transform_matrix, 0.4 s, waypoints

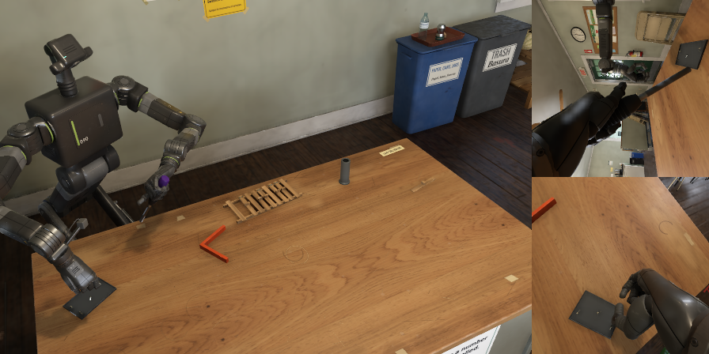R 527 -414 910, -46 21 -86, 89 4 -46, 3, tips 18 34 106, 18 60 108, 6 44 74, -10 40 66, -21 39 59. L 581 -120 1025, 71 -44 -55, 28 89 -35, 0, tips 64 -97 79, 21 -29 72, 5 -27 62, -11 -25 57, -29 -45 74. Base. Camera 1587 -850 2001, -49 63 -59, 81 59 -5
right matrix: 0.058 0.887 -0.458 0.527 0.978 0.043 0.206 -0.414 0.202 -0.460 -0.864 0.910; gripper: 0.003; thumb: 0.018 0.034 0.106; index: 0.018 0.060 0.108; middle: 0.006 0.044 0.074; ring: -0.010 0.040 0.066; little: -0.021 0.039 0.059
left matrix: -0.645 0.282 0.710 0.581 -0.095 0.893 -0.441 -0.120 -0.758 -0.352 -0.549 1.025; gripper: 0.000; thumb: 0.064 -0.097 0.079; index: 0.021 -0.029 0.072; middle: 0.005 -0.027 0.062; ring: -0.011 -0.025 0.057; little: -0.029 -0.045 0.074
base: 0.000 0.000 0.000

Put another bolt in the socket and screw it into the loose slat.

right matrix: 0.523 0.685 -0.507 0.509 0.850 -0.373 0.371 -0.412 0.065 -0.625 -0.778 0.913; thumb: 0.017 0.035 0.106; ring: -0.010 0.040 0.065
left matrix: -0.648 0.280 0.709 0.581 -0.095 0.893 -0.439 -0.120 -0.756 -0.352 -0.552 1.026; thumb: 0.064 -0.096 0.080; index: 0.022 -0.029 0.069; middle: 0.005 -0.028 0.061; ring: -0.011 -0.026 0.054
